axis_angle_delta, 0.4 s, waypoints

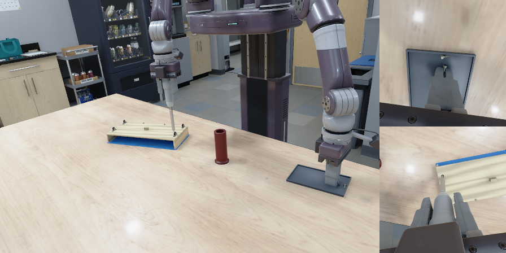R 445 12 197, 1 0 -100, 43 -90 0, 36. L 336 549 15, -1 0 -100, 100 6 -1, 2. Base. Camera 1031 804 487, -59 -70 -39, -73 67 -10

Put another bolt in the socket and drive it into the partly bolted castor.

right position: 0.1 -0.2 0.2; rotation: 0.07 -0.81 0.58 0.1; gripper: 0.0
left position: 0.0 0.0 0.4; rotation: -0.99 -0.09 -0.07 0.1; gripper: 0.0
base: 0.0 0.0 0.0
